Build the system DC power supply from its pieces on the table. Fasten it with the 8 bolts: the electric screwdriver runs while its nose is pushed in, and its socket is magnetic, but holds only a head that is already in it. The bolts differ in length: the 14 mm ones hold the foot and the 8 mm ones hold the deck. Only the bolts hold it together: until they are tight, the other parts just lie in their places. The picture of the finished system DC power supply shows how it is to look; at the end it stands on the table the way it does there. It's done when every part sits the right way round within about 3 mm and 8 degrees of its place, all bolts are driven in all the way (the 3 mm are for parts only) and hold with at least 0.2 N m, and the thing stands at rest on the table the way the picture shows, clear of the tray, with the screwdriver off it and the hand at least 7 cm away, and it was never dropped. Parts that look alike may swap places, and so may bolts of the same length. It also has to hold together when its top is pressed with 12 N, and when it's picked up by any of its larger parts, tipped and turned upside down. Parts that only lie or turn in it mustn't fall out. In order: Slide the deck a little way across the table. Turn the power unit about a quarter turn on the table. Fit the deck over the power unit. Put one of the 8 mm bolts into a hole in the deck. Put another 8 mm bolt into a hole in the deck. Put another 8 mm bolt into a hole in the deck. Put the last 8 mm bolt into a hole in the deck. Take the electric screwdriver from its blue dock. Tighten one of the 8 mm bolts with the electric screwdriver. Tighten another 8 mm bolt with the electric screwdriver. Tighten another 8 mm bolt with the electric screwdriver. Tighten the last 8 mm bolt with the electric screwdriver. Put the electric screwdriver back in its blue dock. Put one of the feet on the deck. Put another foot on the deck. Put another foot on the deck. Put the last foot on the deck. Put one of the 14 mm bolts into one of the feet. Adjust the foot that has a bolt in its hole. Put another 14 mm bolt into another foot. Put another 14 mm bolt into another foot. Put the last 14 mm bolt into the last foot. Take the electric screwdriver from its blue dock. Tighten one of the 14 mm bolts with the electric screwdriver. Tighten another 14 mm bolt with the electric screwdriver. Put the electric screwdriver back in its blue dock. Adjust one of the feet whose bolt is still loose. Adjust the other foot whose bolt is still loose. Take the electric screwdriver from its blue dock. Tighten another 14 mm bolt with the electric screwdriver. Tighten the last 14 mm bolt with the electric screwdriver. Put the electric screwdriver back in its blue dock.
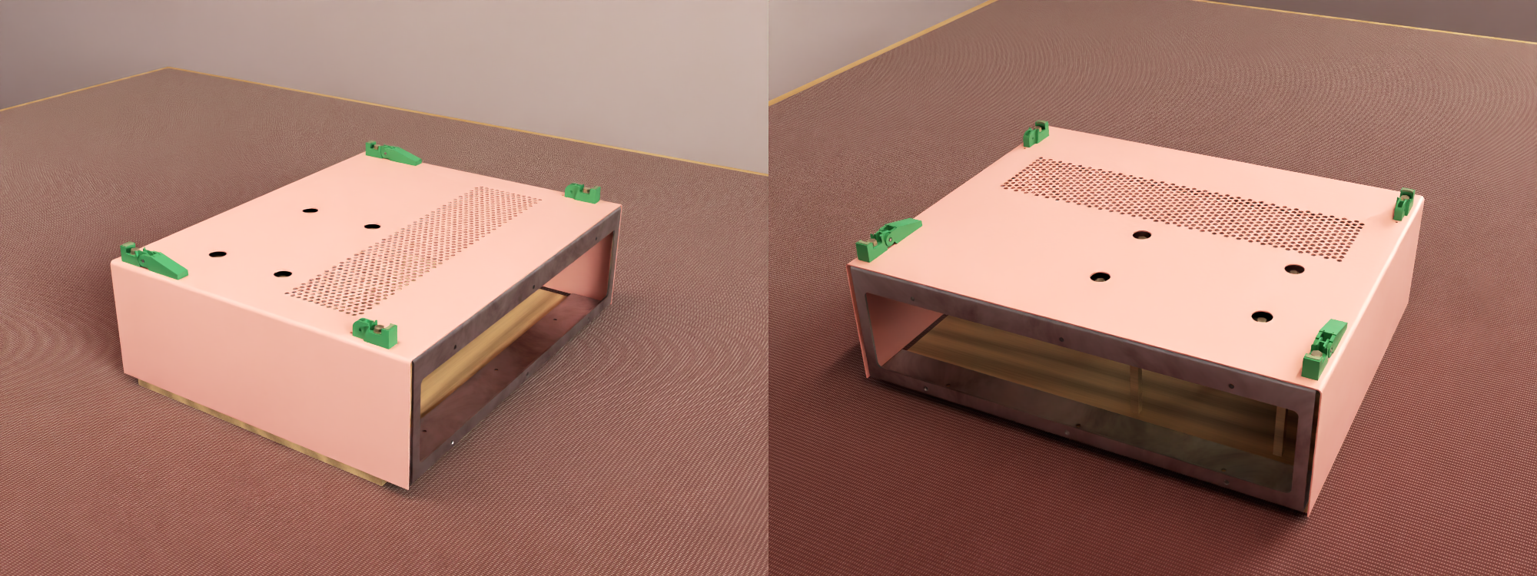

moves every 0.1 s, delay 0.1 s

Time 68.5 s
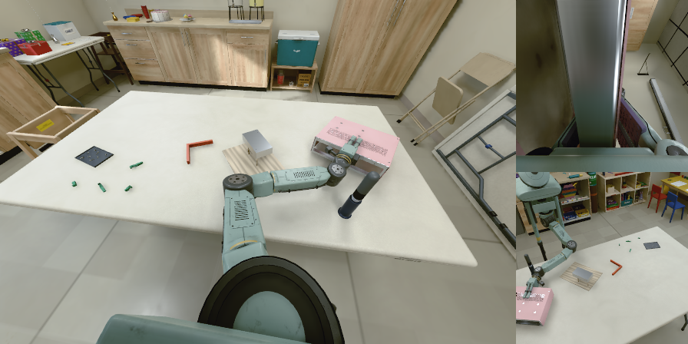C550 R606619399562499579499400499004e482611325

R499479499
hold
R500490500505500497500
hold
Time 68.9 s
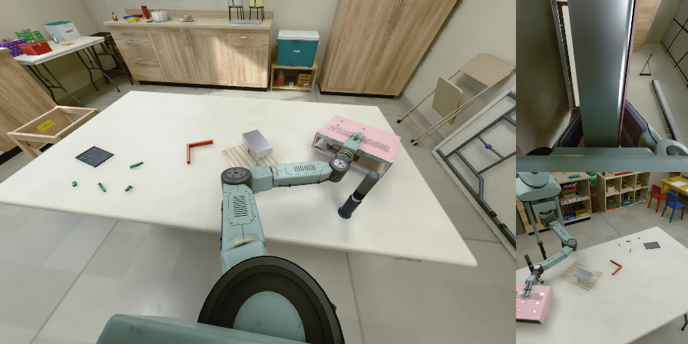C550 R606616399562501579501400501005e481607327

hold
R499492499504500497500
hold
R499493499504500497500
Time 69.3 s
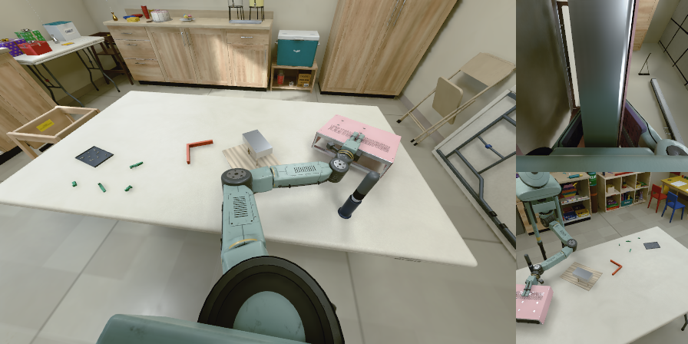C550 R606616399562500579500400499005e481608326

R499493499504500497500
R500492499504500497500
hold
hold
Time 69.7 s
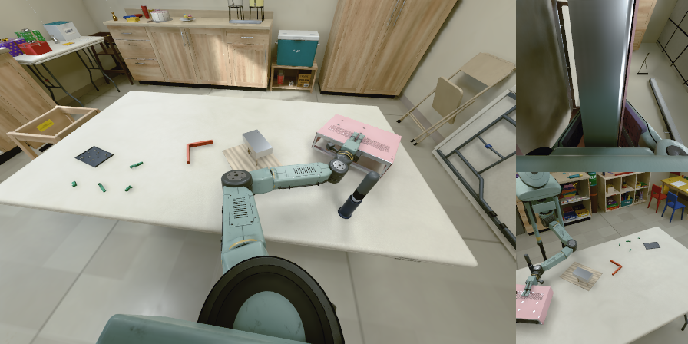C550 R606616399562499579500400498005e481609326

hold
R499493499504500497500
hold
hold
hold
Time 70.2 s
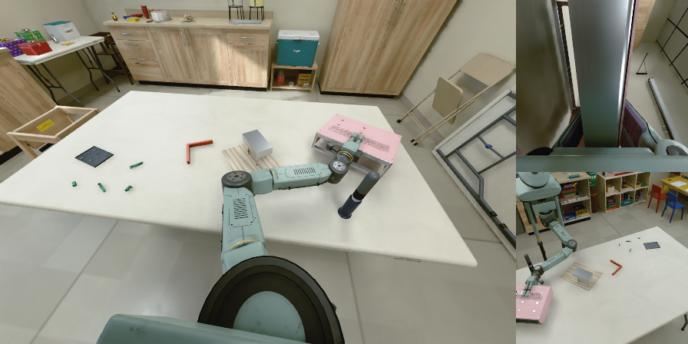C550 R606616399562498579499400498005e481609326

hold
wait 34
R500491500
R500486500504500497500
R499479500505500496500
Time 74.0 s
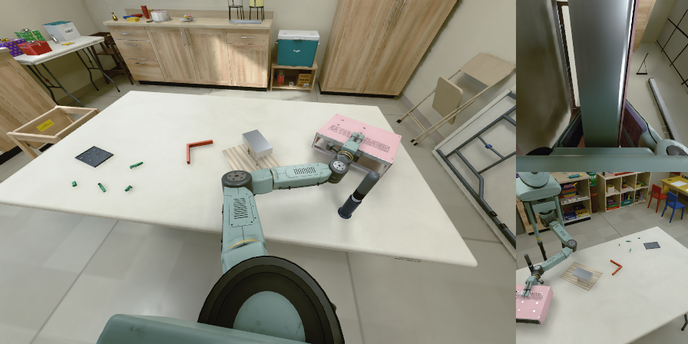C550 R606615399562497579499400497005e481609326

R499472499506500495500e499491503
R499467500506500495500e499488504
R500463499506500495500e499493502
R497465499506500495500e497498500
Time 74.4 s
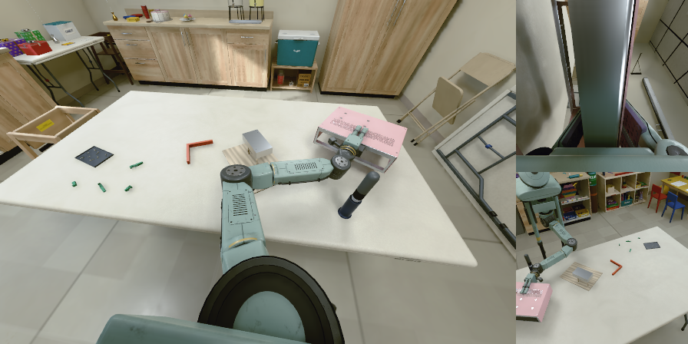C550 R606604399562492578495400494005e481603328

R487470500506501495500e487500497
R476476500506502496500e476502493
R466485501505502497500e468505488
R462491501504502497500e465508485
